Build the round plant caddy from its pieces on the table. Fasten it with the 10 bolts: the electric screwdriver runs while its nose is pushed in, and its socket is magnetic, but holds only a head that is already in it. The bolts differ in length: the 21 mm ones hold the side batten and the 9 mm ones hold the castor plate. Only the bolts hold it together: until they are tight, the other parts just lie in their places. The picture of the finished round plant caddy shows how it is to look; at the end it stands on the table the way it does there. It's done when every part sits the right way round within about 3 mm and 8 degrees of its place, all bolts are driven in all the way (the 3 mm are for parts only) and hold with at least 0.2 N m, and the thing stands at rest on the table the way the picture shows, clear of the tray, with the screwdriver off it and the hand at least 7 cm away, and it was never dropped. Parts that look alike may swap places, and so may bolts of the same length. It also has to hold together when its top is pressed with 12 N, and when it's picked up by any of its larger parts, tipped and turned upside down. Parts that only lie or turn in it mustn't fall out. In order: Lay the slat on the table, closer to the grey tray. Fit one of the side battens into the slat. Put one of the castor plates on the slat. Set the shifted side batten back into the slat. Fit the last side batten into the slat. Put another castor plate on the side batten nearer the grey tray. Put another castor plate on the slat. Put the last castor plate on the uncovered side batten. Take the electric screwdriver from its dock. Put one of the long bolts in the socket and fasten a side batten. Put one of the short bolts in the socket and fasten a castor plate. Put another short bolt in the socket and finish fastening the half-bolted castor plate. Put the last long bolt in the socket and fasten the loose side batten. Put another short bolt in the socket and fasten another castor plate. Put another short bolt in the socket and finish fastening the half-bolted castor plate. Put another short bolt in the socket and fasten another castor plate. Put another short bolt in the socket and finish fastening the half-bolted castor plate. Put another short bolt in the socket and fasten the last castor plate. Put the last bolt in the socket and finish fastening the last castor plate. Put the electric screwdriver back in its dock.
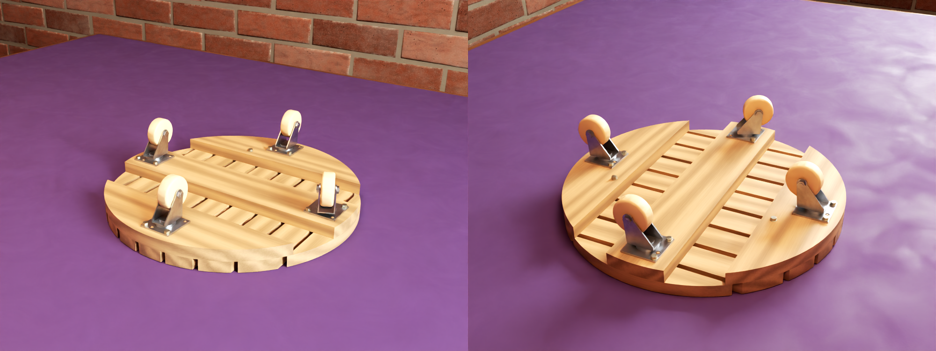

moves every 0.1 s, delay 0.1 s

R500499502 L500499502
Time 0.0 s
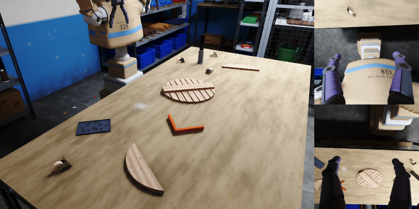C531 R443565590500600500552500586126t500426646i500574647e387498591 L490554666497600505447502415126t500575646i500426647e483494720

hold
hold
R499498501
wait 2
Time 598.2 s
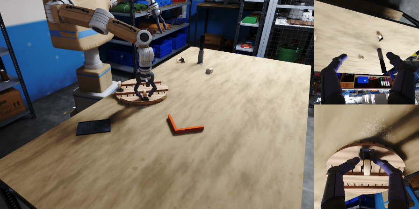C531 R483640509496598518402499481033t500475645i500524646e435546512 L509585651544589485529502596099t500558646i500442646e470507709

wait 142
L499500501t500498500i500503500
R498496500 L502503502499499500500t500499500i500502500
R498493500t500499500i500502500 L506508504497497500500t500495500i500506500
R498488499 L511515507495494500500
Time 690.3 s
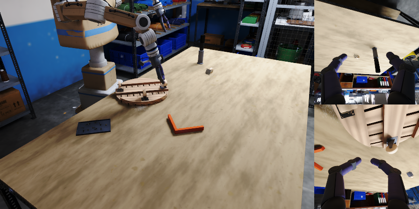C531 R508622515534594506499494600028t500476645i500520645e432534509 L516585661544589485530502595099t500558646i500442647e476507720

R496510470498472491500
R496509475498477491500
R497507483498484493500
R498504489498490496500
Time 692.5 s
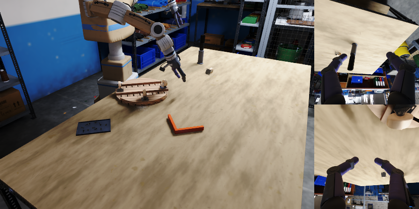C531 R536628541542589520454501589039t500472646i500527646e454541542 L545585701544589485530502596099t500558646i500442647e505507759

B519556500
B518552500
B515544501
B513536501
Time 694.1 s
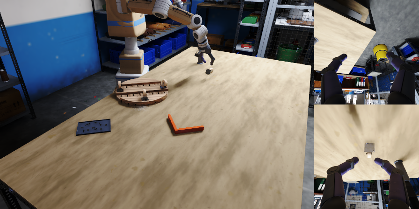C531 R586628603536589530435501576039t500472646i500527646e506541585 L557585761546589496506502600099t500558646i500442647e504507808

hold
hold
hold
hold
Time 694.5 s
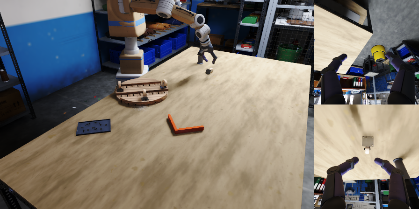C531 R588628607535589531433501574039t500472646i500527646e509541587 L555585764546589497504501600099t500558646i500442647e501507810

hold
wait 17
R499500501
R500502502
R501506503
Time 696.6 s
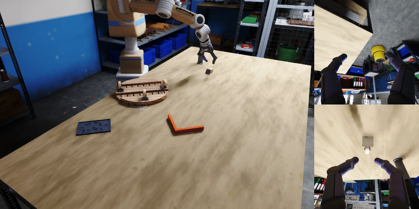C531 R588628607535588531433501574039t500472646i500527646e509541587 L555585764546589497504501600099t500558646i500442647e501507810

R502509504
R504512505
R506515507
R506516507
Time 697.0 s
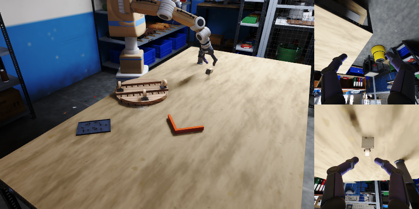C531 R590633609535589531433501574039t500472646i500527646e511545590 L555585764546589497504501600099t500558646i500442647e501507810

R505514507
R503512506
R501509505
R501505503
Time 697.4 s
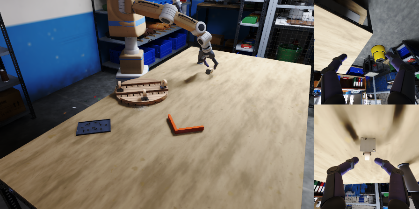C531 R593640611535589531433501574039t500472646i500527646e514551596 L555585764546589497504501600099t500558646i500442647e501507810

R500502502
R499500500
R498499500500501500500
hold
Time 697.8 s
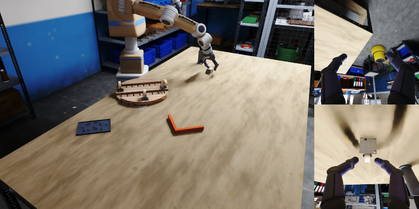C531 R594642612535589531433501574039t500472646i500527646e514554599 L555585764546589497504501600099t500558646i500442647e501507810

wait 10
Rt500502500i500498500
Rt500505500i500496500
Rt500505500i500496500
Rt500505500i500496500
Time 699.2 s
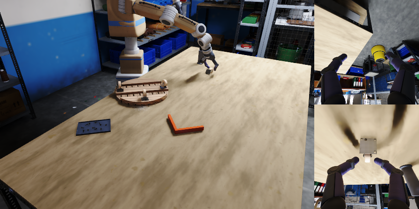C531 R594642612535589530433501575035t500474646i500526646e514554599 L555585764546589497504501600099t500558646i500442647e501507810

Rt500505500i500496500
Rt500505500i500496500
Rt500505500i500496500
Rt500505500i500496500
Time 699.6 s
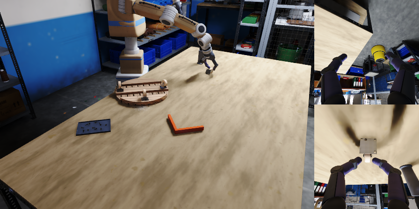C531 R594642612535589530433501575024t500481646i500521646e514554599 L555585764546589497504501600099t500558646i500442647e501507810

Rt500505500i500496500
Rt500505500i500496500
Rt500505500i500496500
Rt500505500i500496500
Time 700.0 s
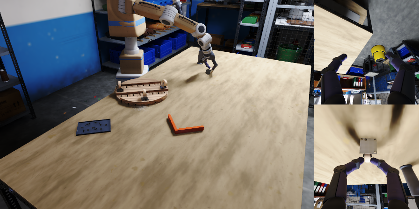C531 R594642612535589530433501575013t500487646i500517646e514554599 L555585764546589497504501600099t500558646i500442647e501507810

Rt500502499i500497499
Rt500510495i500485493
Rt500517490i500473486
Rt500521488i500469483
